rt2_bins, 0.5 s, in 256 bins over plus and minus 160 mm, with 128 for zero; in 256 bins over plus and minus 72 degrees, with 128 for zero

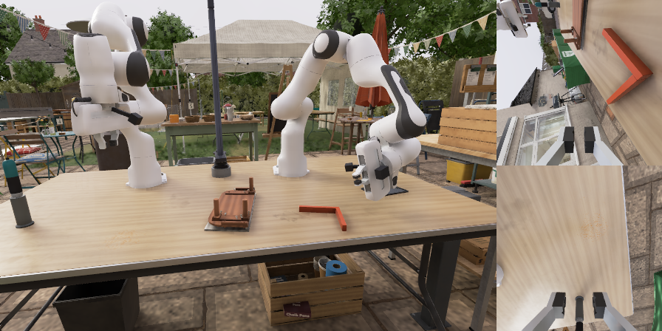R 520 -329 271, 0 0 -100, 96 -28 0, 30. L 572 412 124, 33 -91 -27, 1 28 -96, 11. Camera 1301 -38 380, -96 13 -25, 14 99 -3

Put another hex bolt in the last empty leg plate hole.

0 128 128 128 128 128 128 158 102 169 122 116 168 170 220
